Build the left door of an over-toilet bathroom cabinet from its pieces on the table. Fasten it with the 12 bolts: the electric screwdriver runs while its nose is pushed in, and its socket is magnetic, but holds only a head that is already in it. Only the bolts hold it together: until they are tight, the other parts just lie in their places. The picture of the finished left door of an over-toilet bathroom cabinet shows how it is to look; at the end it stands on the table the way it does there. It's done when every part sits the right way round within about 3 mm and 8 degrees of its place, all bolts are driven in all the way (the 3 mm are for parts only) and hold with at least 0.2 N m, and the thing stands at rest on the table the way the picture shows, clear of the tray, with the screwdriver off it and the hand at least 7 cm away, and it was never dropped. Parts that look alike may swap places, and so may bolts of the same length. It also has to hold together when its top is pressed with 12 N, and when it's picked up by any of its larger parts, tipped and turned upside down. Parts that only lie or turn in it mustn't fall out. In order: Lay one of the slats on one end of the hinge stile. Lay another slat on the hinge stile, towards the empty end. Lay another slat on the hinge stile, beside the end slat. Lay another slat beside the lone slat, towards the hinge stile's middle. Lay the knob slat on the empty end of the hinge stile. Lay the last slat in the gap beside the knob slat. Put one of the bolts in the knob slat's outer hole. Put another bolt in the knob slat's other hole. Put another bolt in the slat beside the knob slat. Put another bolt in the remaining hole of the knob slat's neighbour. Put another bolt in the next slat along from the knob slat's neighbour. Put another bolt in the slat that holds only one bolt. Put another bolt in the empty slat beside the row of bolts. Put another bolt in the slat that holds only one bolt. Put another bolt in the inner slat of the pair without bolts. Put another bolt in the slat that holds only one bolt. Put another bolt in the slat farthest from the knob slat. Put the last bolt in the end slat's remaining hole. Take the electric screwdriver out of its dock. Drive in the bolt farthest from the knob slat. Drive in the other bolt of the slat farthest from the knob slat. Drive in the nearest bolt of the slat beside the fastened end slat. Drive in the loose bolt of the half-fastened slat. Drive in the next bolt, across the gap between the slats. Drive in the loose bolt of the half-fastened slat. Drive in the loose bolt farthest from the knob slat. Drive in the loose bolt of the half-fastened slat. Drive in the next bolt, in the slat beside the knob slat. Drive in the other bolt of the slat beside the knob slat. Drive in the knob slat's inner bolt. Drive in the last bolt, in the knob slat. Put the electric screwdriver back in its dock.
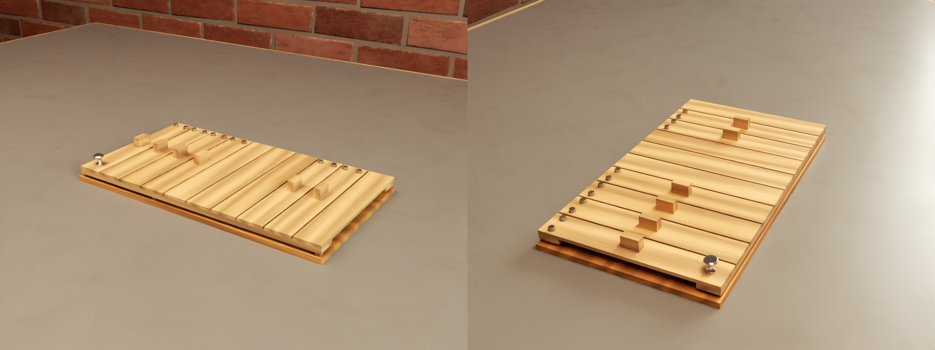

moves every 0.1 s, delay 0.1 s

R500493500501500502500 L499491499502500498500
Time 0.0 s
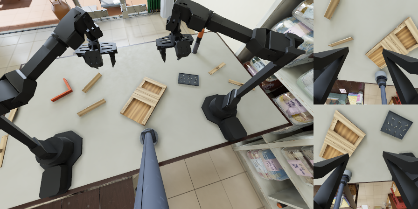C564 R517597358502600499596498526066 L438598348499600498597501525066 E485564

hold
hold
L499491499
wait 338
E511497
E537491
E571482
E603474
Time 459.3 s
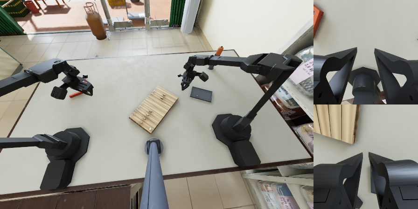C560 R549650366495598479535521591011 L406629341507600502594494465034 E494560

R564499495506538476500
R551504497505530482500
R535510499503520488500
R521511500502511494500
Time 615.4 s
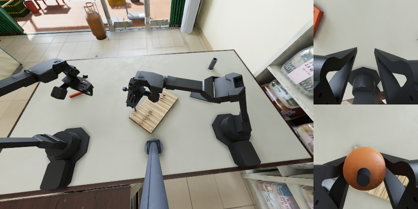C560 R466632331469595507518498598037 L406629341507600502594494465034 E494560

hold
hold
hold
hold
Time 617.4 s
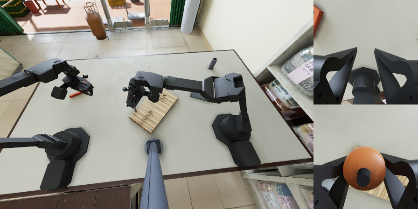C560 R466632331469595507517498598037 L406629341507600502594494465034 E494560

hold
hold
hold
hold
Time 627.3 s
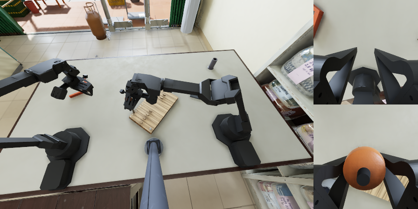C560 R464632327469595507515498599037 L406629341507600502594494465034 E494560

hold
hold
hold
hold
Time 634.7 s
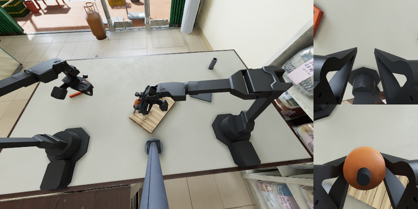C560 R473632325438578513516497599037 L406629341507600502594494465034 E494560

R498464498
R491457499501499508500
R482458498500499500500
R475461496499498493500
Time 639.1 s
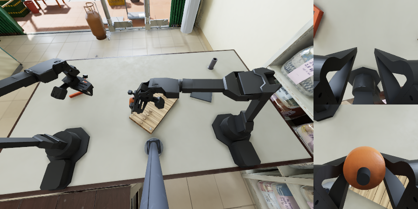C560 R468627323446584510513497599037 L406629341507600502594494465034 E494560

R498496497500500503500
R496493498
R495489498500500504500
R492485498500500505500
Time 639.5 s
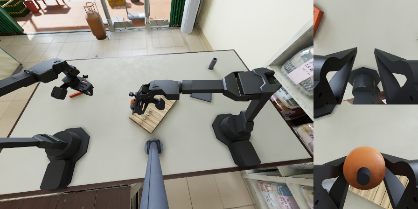C560 R469630323447584510513497599037 L406629341507600502594494465034 E494560

R490482499
R489482499500499503500
R486483501500499499500
R484483505499500494500
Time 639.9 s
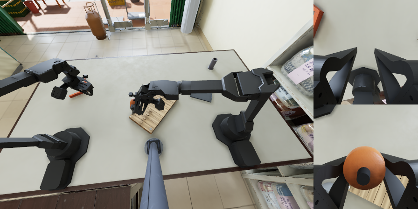C560 R468630323447584509513497599037 L406629341507600502594494465034 E494560

R481486507498501490500
R481490507498501487500
R484495506498501487500
R489499505498500489500
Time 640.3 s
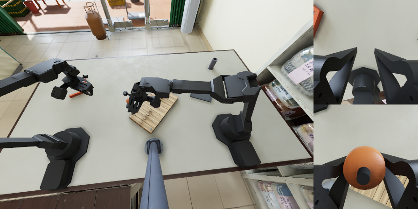C560 R464630324459591508513498599037 L406629341507600502594494465034 E494560

R494502504499500493500
R498504504499500496500
R500506503
R503508503500500498500
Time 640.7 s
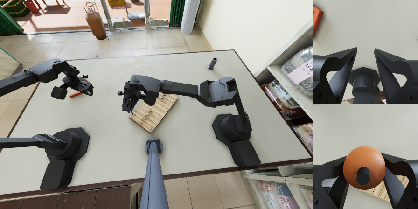C560 R462631325468595506513498599037 L406629341507600502594494465034 E494560

R504510502500500497500
R504510502
hold
hold
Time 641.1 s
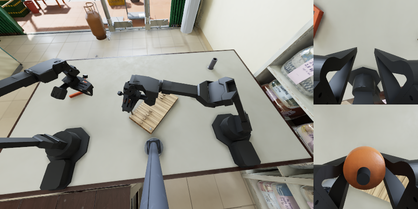C560 R462631325468595506513498599037 L406629341507600502594494465034 E494560

hold
hold
hold
hold
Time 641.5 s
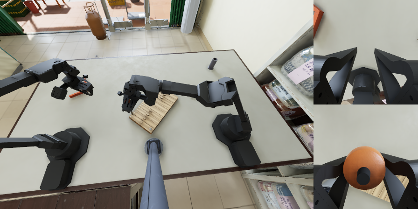C560 R462631325468595506513498599037 L406629341507600502594494465034 E494560

hold
hold
hold
hold
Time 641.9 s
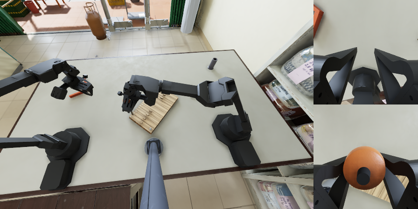C560 R462631325468595506513498599037 L406629341507600502594494465034 E494560

hold
hold
hold
hold
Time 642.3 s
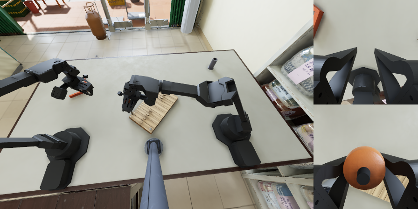C560 R462632325468595506513498599037 L406629341507600502594494465034 E494560

hold
hold
hold
hold
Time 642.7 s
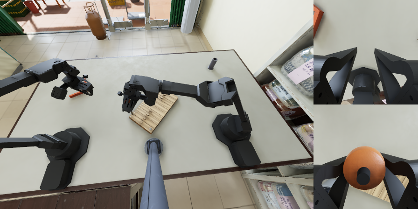C560 R462632325469595506513498599037 L406629341507600502594494465034 E494560

hold
hold
hold
hold
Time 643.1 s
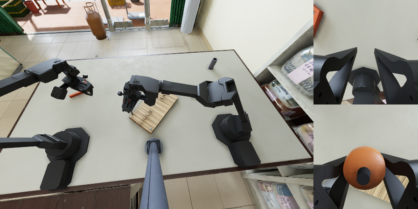C560 R462632325469595506513498599037 L406629341507600502594494465034 E494560

hold
hold
hold
hold
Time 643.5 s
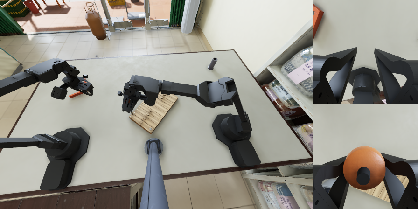C560 R462632325469595506513498599037 L406629341507600502594494465034 E494560

hold
hold
hold
hold
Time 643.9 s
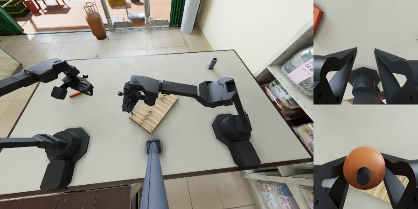C560 R462632325469595506513498599037 L406629341507600502594494465034 E494560

hold
hold
hold
hold
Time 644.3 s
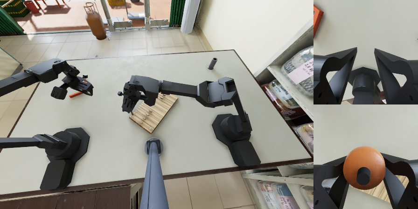C560 R462632325469595506513498599037 L406629341507600502594494465034 E494560

hold
hold
hold
hold
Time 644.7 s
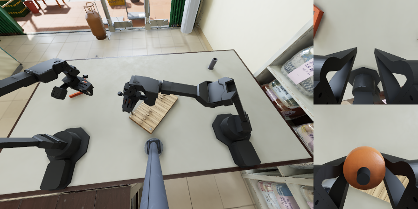C560 R462632325469595506512498599037 L406629341507600502594494465034 E494560

hold
hold
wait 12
R505500503500501501500
R507485502501502509500
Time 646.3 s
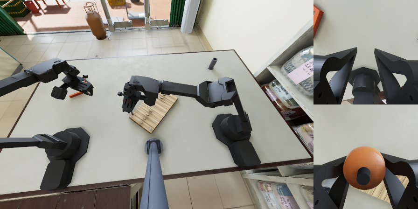C560 R462632325469595506512498599037 L406629341507600502594494465034 E494560

R511474501502502516500
R514473497503501521500
R515476495504500523500
R516478495504500526500
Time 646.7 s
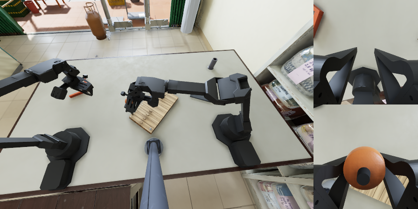C560 R464631324460591507513498599037 L406629341507600502594494465034 E494560

R517479495504499527500
R516481495504500528500
R514480495504500526500
R509477496503500521500
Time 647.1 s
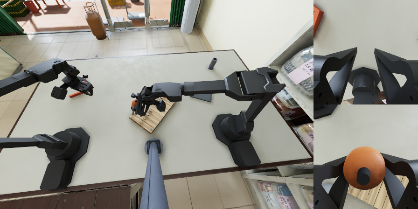C560 R470632323441580510513497599037 L406629341507600502594494465034 E494560

R503471497502499515500
R496462498
R489456498501499506500
R480459495500498497500
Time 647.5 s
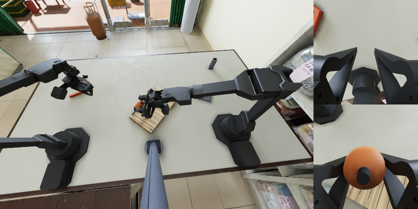C560 R474633322432572512514497599037 L406629341507600502594494465034 E494560

R473462493500497492500
R473473491499497489500
R479480491499497491500
R484479493499498495500
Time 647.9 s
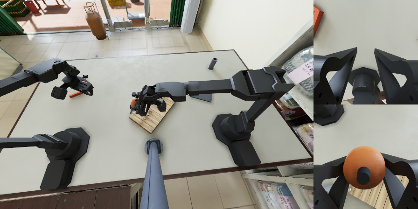C560 R469627321439579510512497599037 L406629341507600502594494465034 E494560

R488479496
hold
hold
R493480498
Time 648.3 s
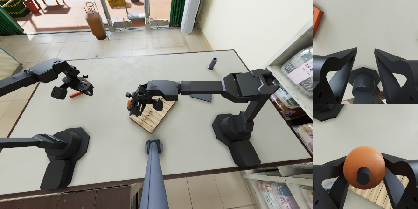C560 R466627320446584508511497599037 L406629341507600502594494465034 E494560

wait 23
R495480498
R499479497501499505500
R501482497
R500492497501499504500
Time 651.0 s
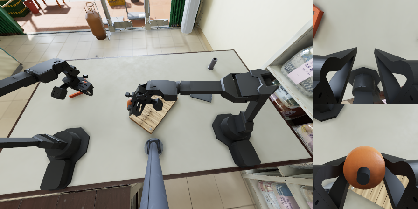C560 R466627320446584508511497599037 L406629341507600502594494465034 E494560

R499496498501499503500
R497493498
R495490498
R492485498501499505500
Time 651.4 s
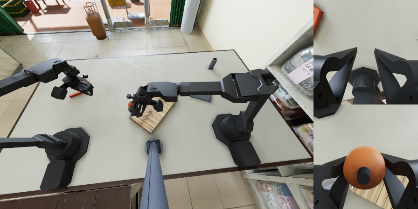C560 R467630320447584508511497599037 L406629341507600502594494465034 E494560

R490482498
R489481499501499504500
R487482500500499500500
R484482503499500495500
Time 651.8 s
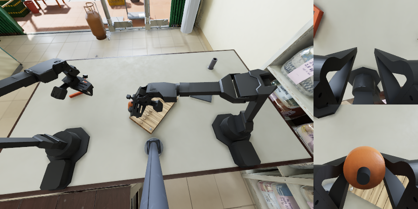C560 R466630320447584508511497599037 L406629341507600502594494465034 E494560

R482484506499500490500
R481489506498501487500
R484494506498501487500
R488499505498501489500
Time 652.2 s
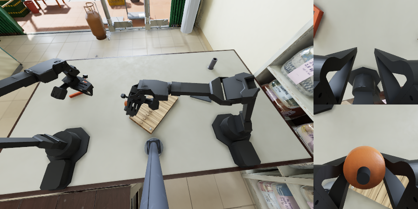C560 R462630321458590507510497599037 L406629341507600502594494465034 E494560

R493502505499500492500
R497503504499500495500
R500506504
R502509503500500497500
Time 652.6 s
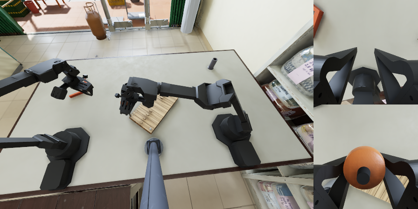C560 R459630321468594506510498599037 L406629341507600502594494465034 E494560

R504511503500500497500
R504511503
hold
hold
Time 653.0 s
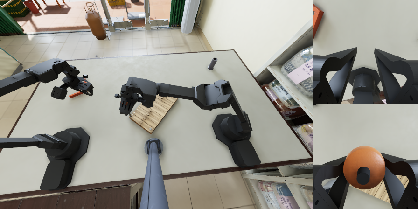C560 R459631321468595505510498599037 L406629341507600502594494465034 E494560

hold
hold
hold
hold
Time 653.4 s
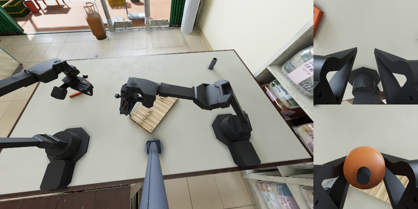C560 R459631321468595505510498599037 L406629341507600502594494465034 E494560

hold
R504508503
hold
hold
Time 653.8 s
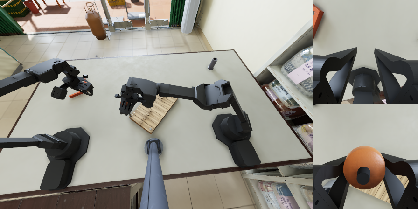C560 R459631321468595505510498599037 L406629341507600502594494465034 E494560

hold
hold
hold
hold
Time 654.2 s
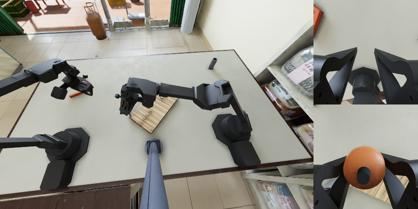C560 R459632321468595505510498599037 L406629341507600502594494465034 E494560

hold
hold
hold
hold
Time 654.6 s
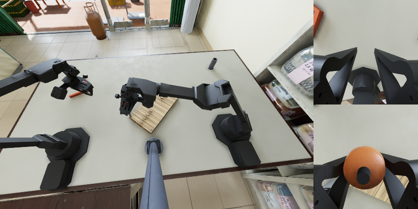C560 R459632321468595505510498599037 L406629341507600502594494465034 E494560

hold
hold
hold
hold
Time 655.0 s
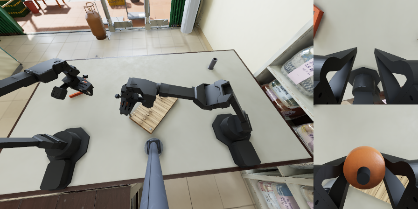C560 R459632321468595505510498599037 L406629341507600502594494465034 E494560

hold
hold
hold
hold
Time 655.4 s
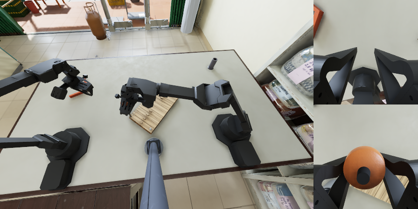C560 R459632321468595505510498599037 L406629341507600502594494465034 E494560

hold
hold
hold
hold
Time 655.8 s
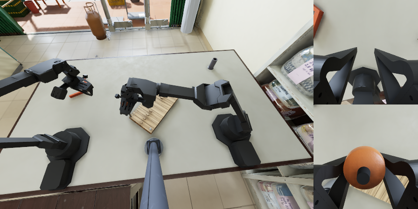C560 R459632321468595505510498599037 L406629341507600502594494465034 E494560

hold
hold
hold
hold
